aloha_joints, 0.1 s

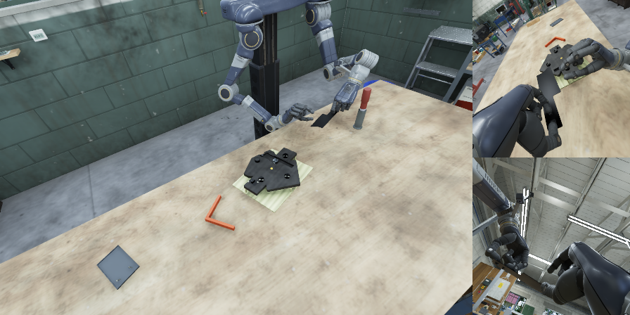R joints -63 -25 29 77 22 73 -7, 426 -131 208, 95 32 1, -1 -2 100, 10, tips 15 29 124, 15 64 126, 6 44 74, -10 40 66, -21 39 59. L joints -4 37 -18 82 43 -96 -35, 469 -20 203, -17 -2 -99, -33 94 3, 10, tips 17 -30 106, 18 -64 108, 6 -45 62, -10 -44 56, -22 -42 51. Torso joints 650. Base. Camera 1061 -827 829, -67 30 -68, 51 85 -12
[-0.064, 0.640, -0.311, 1.430, 0.753, -1.674, -0.607, 0.10, 0.017, -0.030, 0.106, 0.018, -0.064, 0.108, 0.006, -0.045, 0.062, -0.010, -0.044, 0.056, -0.022, -0.042, 0.051, -1.096, -0.435, 0.513, 1.343, 0.391, 1.266, -0.121, 0.10, 0.015, 0.029, 0.124, 0.015, 0.064, 0.126, 0.006, 0.044, 0.074, -0.010, 0.040, 0.066, -0.021, 0.039, 0.059, 0.650, 0.000, 0.000, 0.000]

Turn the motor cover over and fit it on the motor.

[-0.064, 0.640, -0.311, 1.430, 0.753, -1.674, -0.608, 0.00, 0.017, -0.036, 0.103, 0.019, -0.055, 0.104, 0.006, -0.045, 0.063, -0.010, -0.044, 0.055, -0.022, -0.042, 0.051, -1.100, -0.362, 0.534, 1.285, 0.382, 1.272, -0.127, 0.10, 0.015, 0.029, 0.124, 0.015, 0.064, 0.125, 0.006, 0.044, 0.074, -0.010, 0.040, 0.066, -0.021, 0.039, 0.059, 0.650, 0.000, 0.000, 0.000]
